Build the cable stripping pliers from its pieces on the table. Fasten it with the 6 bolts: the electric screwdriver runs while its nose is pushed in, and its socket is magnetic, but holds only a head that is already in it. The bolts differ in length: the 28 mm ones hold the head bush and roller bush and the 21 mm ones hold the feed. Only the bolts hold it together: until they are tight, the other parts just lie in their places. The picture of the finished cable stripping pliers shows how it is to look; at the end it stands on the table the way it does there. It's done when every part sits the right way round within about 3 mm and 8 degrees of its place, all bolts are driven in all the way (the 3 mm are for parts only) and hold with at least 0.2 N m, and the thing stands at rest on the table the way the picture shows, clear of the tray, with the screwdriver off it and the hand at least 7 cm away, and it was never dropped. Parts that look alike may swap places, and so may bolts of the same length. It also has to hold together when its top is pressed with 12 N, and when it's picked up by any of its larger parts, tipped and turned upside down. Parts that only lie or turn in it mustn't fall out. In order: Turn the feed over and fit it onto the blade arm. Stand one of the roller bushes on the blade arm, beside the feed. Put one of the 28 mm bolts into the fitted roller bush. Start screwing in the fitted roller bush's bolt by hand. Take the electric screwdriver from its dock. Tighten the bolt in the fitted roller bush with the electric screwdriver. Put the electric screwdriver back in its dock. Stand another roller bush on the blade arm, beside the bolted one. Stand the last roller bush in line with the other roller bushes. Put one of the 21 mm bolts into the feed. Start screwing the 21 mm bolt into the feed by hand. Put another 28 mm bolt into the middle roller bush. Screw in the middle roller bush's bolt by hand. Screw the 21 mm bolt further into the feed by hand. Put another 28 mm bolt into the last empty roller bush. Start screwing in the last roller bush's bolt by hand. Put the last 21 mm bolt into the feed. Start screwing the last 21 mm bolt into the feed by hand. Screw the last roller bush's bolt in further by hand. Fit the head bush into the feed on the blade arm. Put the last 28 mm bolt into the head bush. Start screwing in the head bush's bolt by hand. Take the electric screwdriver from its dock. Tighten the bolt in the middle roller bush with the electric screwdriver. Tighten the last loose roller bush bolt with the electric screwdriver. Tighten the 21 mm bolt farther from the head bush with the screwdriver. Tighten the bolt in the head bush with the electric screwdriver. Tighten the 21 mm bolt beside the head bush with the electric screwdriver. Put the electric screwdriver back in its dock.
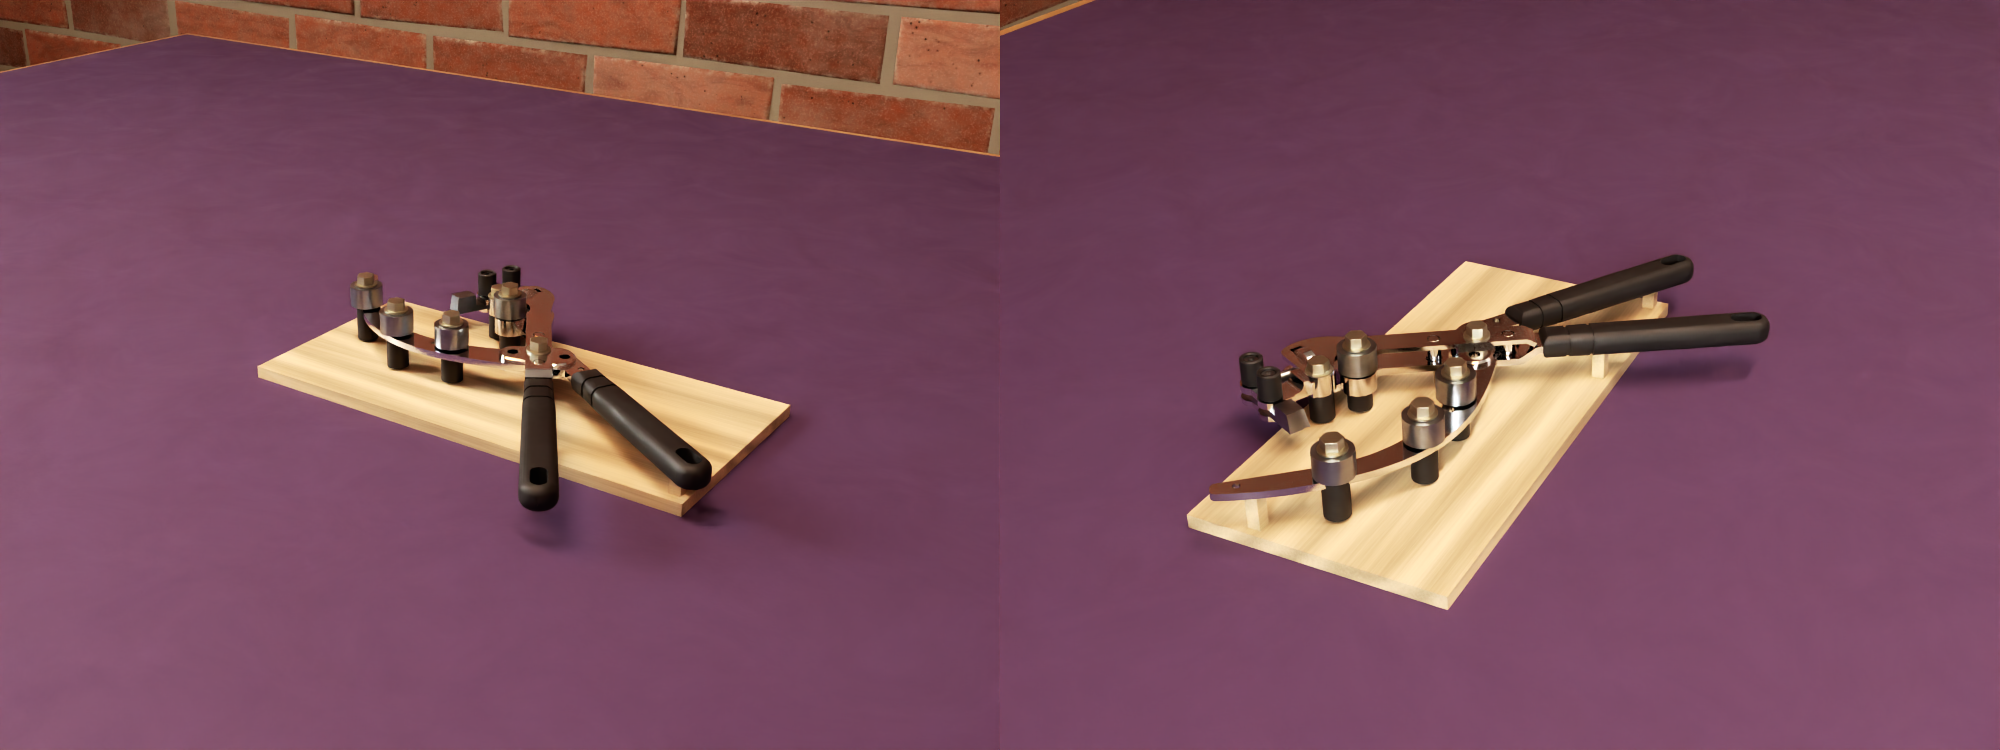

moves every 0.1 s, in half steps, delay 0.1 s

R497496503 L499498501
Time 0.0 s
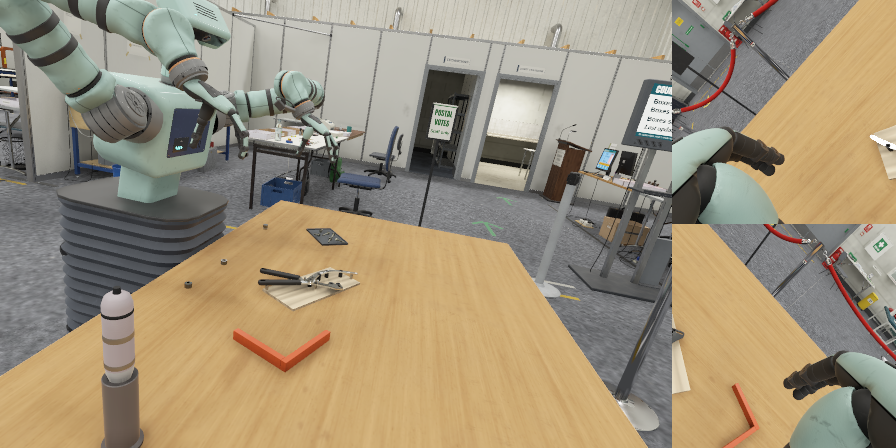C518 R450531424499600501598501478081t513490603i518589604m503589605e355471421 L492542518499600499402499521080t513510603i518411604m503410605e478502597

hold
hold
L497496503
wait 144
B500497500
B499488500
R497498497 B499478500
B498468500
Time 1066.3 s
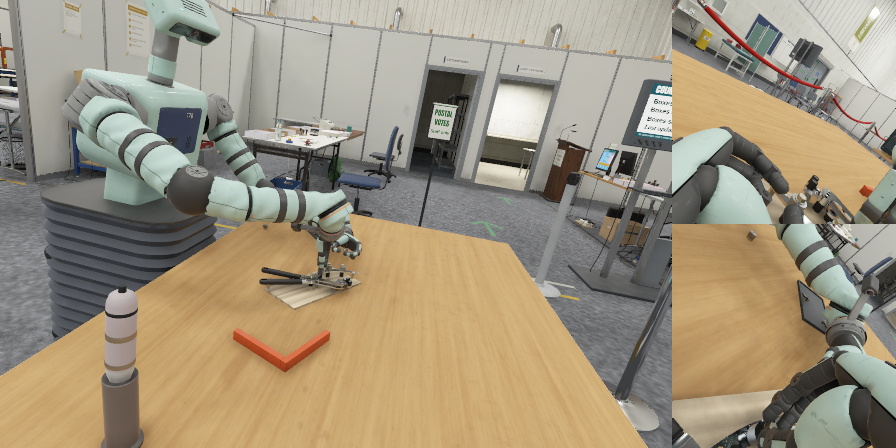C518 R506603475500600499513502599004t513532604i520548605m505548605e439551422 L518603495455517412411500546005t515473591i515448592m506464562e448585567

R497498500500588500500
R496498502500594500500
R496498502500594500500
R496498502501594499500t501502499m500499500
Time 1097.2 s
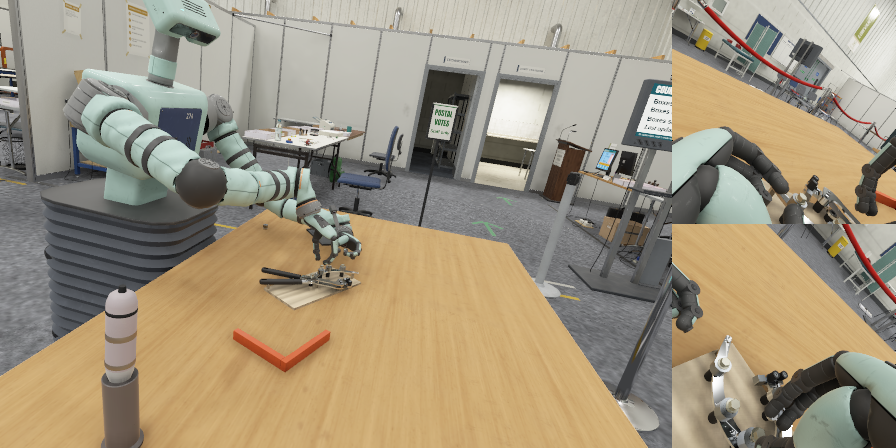C518 R505599474498600501588502452013t513526604i520553605m506552605e442548426 L518603495455517412411500546005t515473591i515448592m506464562e448585568

R499496499500412500500
R497496497500406500500
R496498499503404500500
R497496500503404500500
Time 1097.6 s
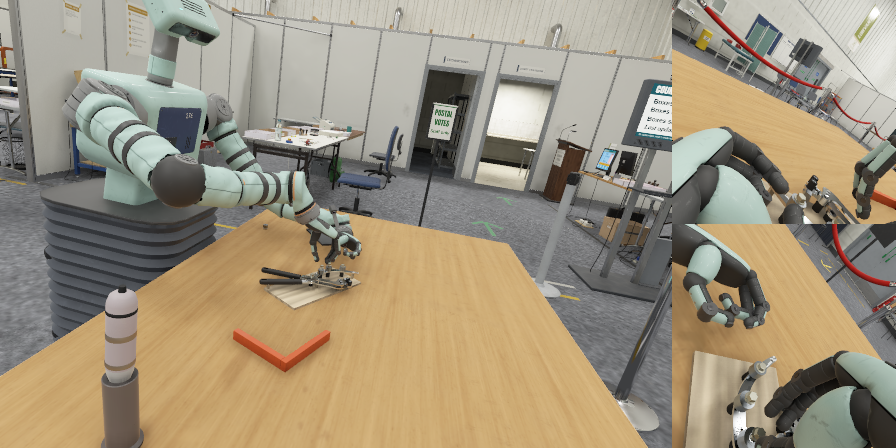C518 R505599474498600499599502517013t513526604i520552605m506552605e436546415 L518603494455517412411500546005t515473591i515448592m506464562e448585567

R500496500503406500500
R501496499501406501500
R501496499500406500500
R499494501503406500500
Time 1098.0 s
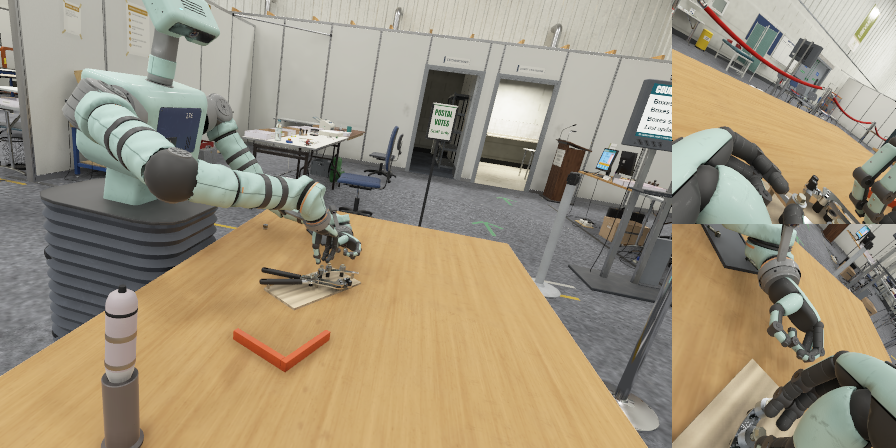C518 R506599474499600497555503583013t513526604i520552605m506552605e436543413 L518603494455517412411500546005t515473591i515448592m506464562e448585568

R497494503503414500500
R497496503503432500500
R496498502501456501500
R497502500
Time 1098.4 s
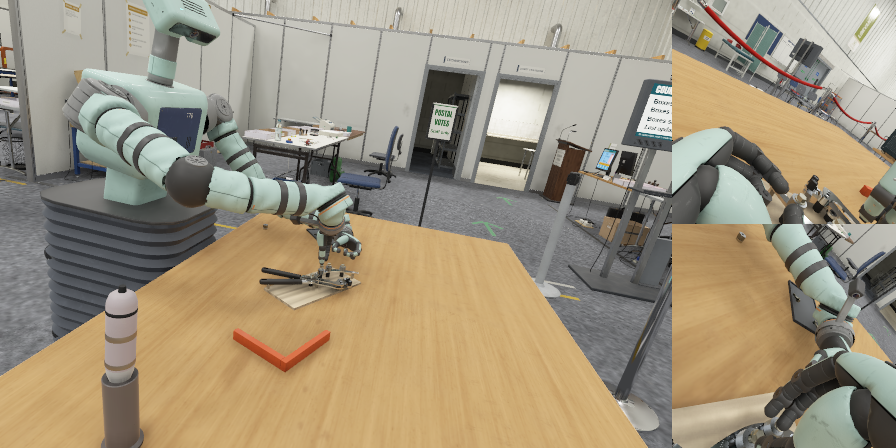C518 R506599475499600499506501600013t513526604i520552605m506552605e440547422 L518603494455517412411500546005t515473591i515448592m506464562e448585568

R497508500499496499500
R496512499
R497512497
R499508499
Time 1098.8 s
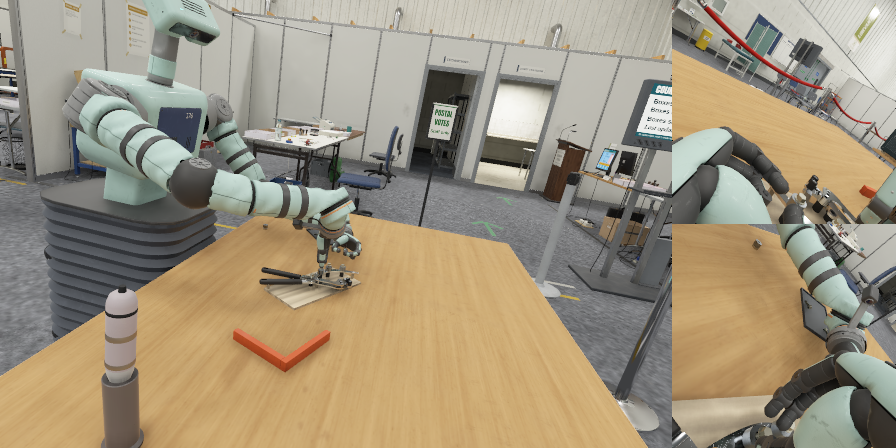C518 R506602475500600499504501600013t513526604i520552605m506552605e440548423 L518603494455517412411500546005t515473591i515448592m506464562e448585568

R499504501
hold
hold
Rt500501500i500499500m500498500
Rt500504500i500496500m500496500
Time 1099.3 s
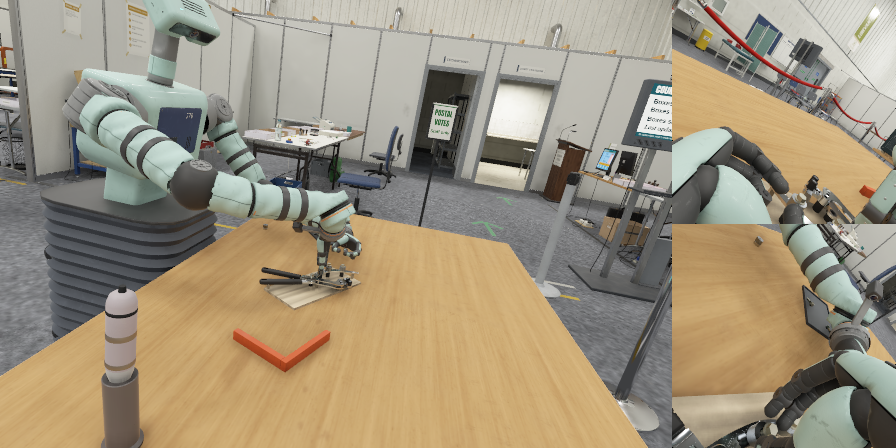C518 R506603475500600499505501600013t513527604i520552605m506552605e441549423 L518603494455517412411500546005t515473591i515448592m506464562e448585568

Rm500496500
Rt500504500i500495500m500496500
Ri499499500m500499500
Rt500503499i499499499m499499499
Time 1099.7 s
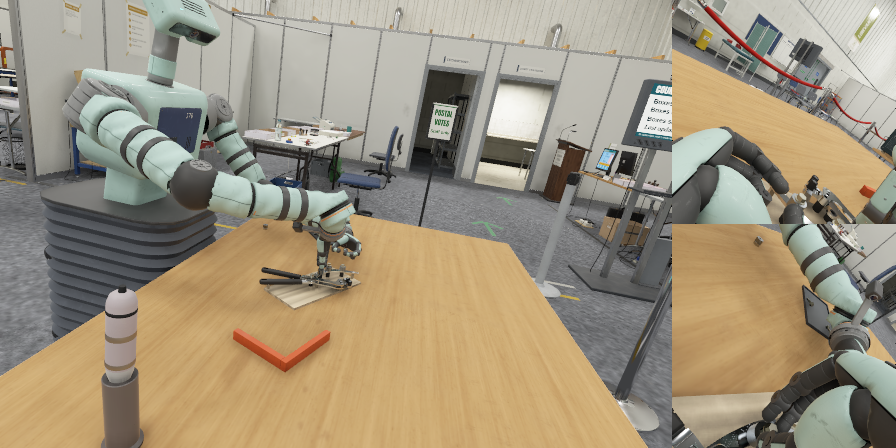C518 R506603475500600499505501600005t513530604i520548605m506548605e441549423 L518603494455517412411500546005t515473591i515448592m506464562e448585568

R497498500500502500500t500504499i499499499m499498499
R497498500500518500500
R496498502500540500500m500498500
R497498500499564501500
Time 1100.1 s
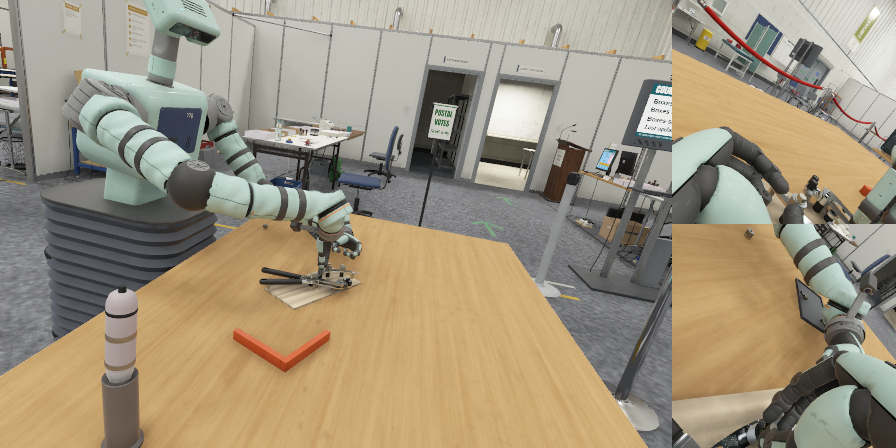C518 R506603475500600499520501598003t512531604i519547604m505547605e438549420 L518603495455517412411500546005t515473591i515448592m506464562e448585568

R497498500500584500500i500499500
R494498500500592500500
R494498500500594500500
R496500502501594499500
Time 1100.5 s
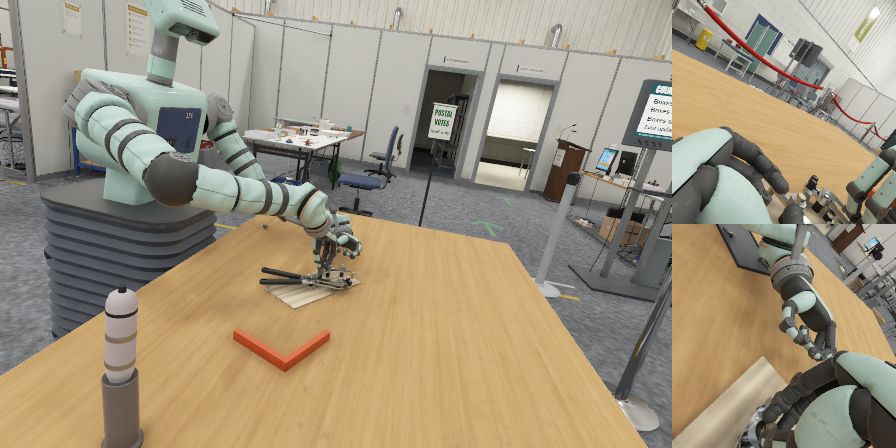C518 R506603474498600498571503571002t512532604i520547605m505547605e435545412 L518603494455517412411500546005t515473591i515448592m506464562e448585568

R497500503501594499500
R497500503500594500500
R497500503499596499500
R497500503499596499500
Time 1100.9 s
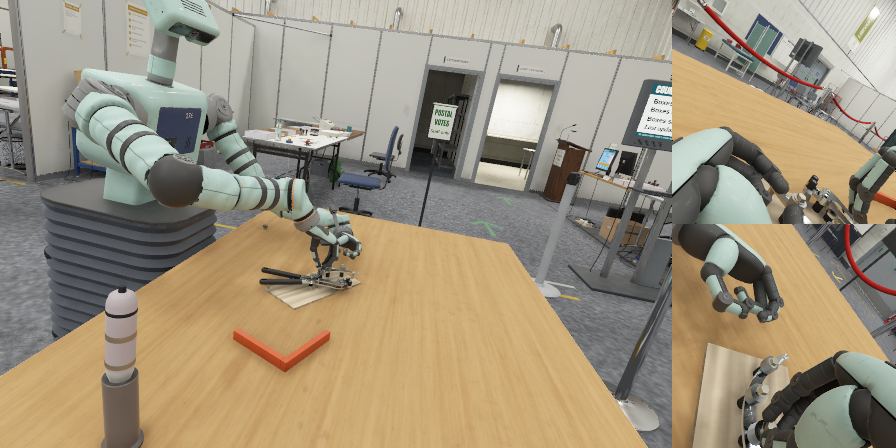C518 R505603474498600501600502506002t512533604i520548605m505546604e435545414 L518603494455517412411500546005t515473591i515448592m506464562e448585567

R499500504499594499500
R499500501497578500500e529512560
R499498501497556500500
R499498501499530499500
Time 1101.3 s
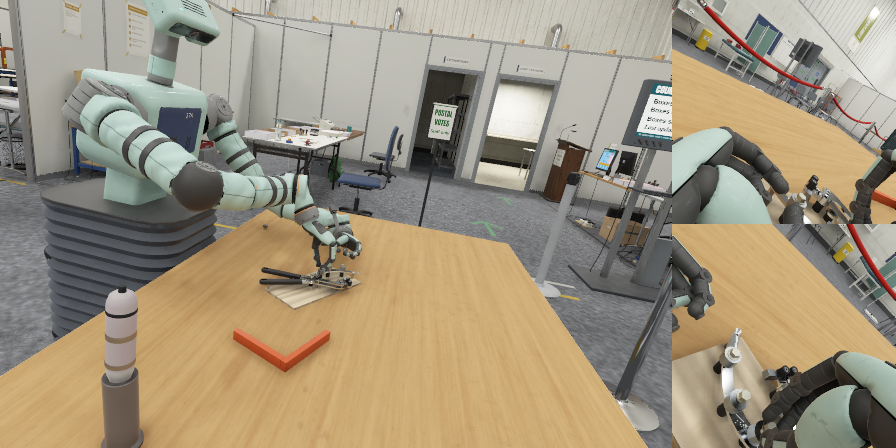C518 R504603474499600501582502443002t511532604i520548605m505546605e442550427 L518603495455517412411500546005t515473591i515448592m506464562e448585567

R497498500500510500500
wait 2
Rt502502500
hold
Rt501501500
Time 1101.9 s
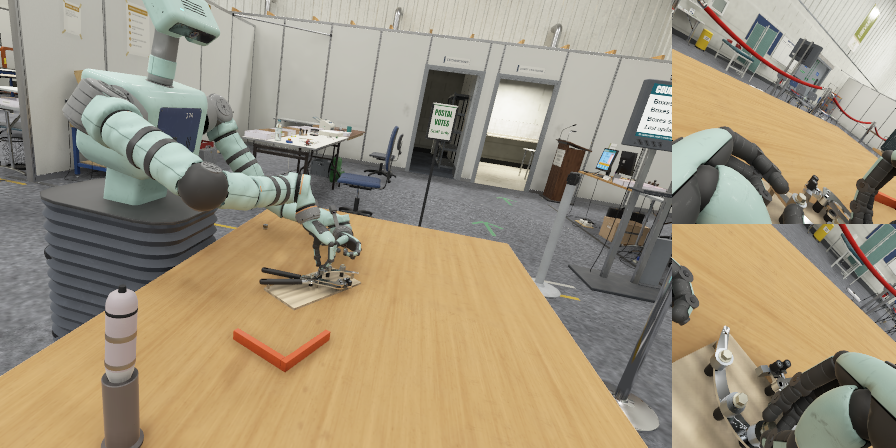C518 R504603474499600501579502439003t511532604i520548605m505547605e442550428 L518603495455517412411500546005t515473591i515448592m506464562e448585568

Rt500500499i500499500
Rt500499500i500501500m500501500
Rt500498500i500502500m500502500
Rt500497500i500503500m500503500
Rt500497500i500503500m500503500
Rm500503500
Ri500501500
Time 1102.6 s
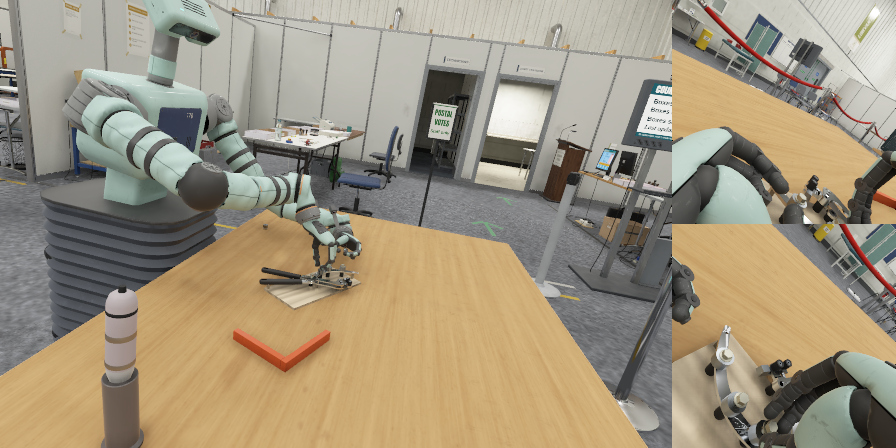C518 R504603474499600501579502439009t511529604i520552605m505550604e442550428 L518603495455517412411500546005t515473591i515448592m506464562e448585568

R497496500500494500500t501498500
R497496500500476500500m500501500
R499498499500454500500
R499498499500430500500t501499501m500501501
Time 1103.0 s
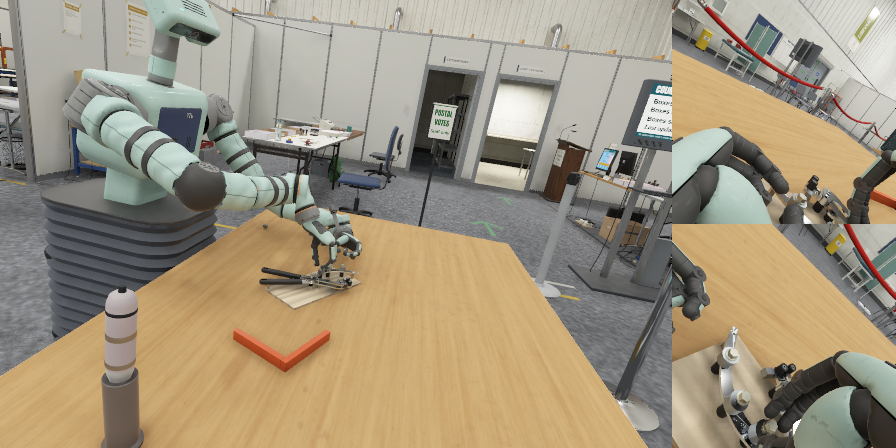C518 R505603474498600501589502455012t512527604i520552605m505551605e441550424 L518603495455517412411500546005t515473591i515448592m506464562e448585568

R497498500500412500500e474482446
R497496497500406500500
R499496499503406500500
R497496500503406500500
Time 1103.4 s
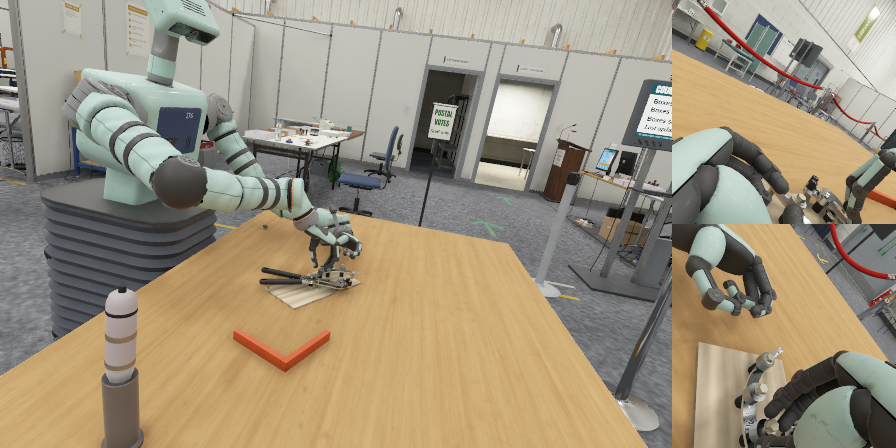C518 R505603474498600499597502522013t512527605i520552605m505552606e435545413 L518603494455517412411500546005t515473591i515448592m506464562e448585567

R499496499503406500500
R501496499503406500500
R501496499503406500500
R500494500501406501500
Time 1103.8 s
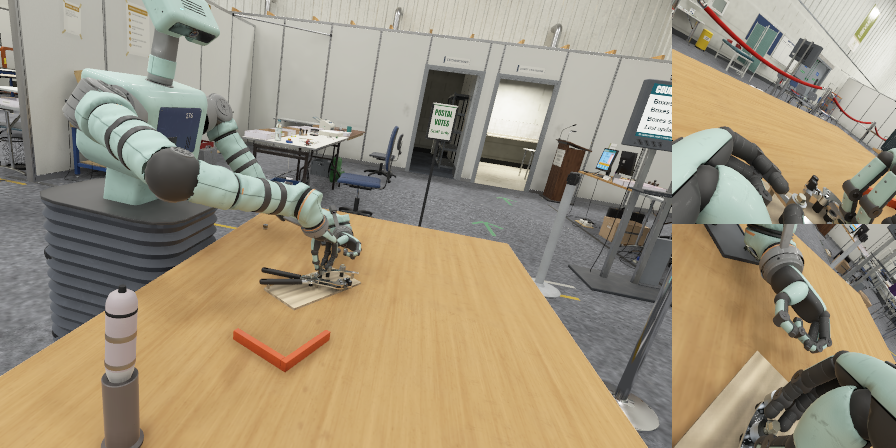C518 R506603474498600498566503575013t512527605i520552605m505552606e435542412 L518603494455517412411500546005t515473591i515448592m506464562e448585567

R499494501503410500500
R497496503503428500500
R497496503500452500500
R496496502500476500500
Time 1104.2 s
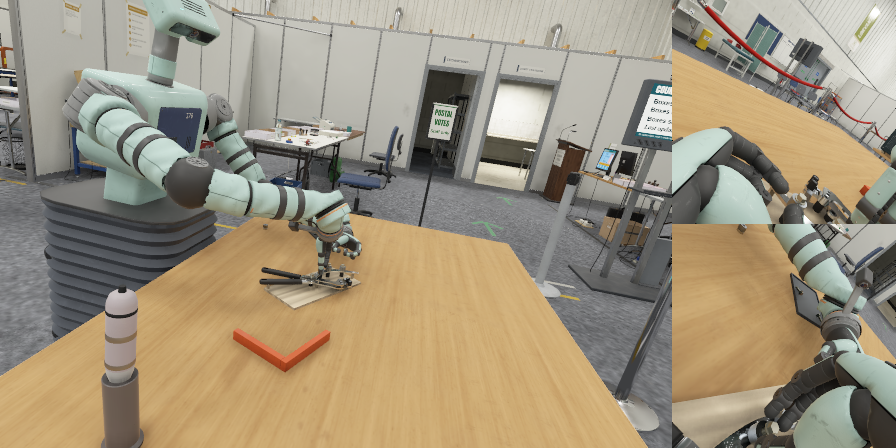C518 R506603475500600499508501600013t512527605i520552605m505552606e440547422 L518603494455517412411500546005t515473591i515448592m506464562e448585567

hold
hold
Rt500505500i500497501m500496500
Ri500496501m500495500
Ri500495500
